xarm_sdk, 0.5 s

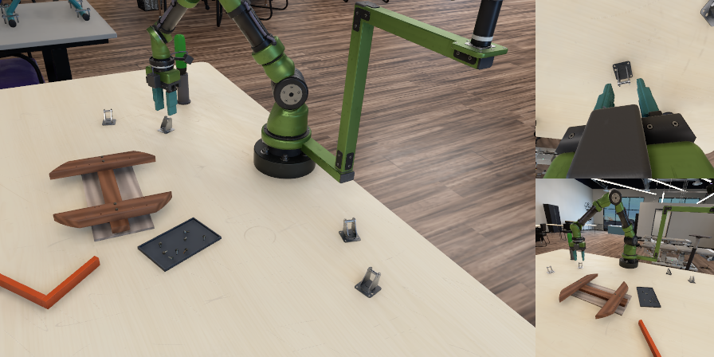R 223 -326 69, 0 0 -100, 42 -91 0, 42. Camera 602 977 674, -42 -74 -54, -88 47 3
arm.set_servo_cartesian([223.3, -326.2, 69.4, 179.8, 0.0, 24.9])
arm.set_gripper_position(384)

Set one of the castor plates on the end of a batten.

arm.set_servo_cartesian([225.9, -323.4, 39.9, 179.9, 0.0, 26.2])
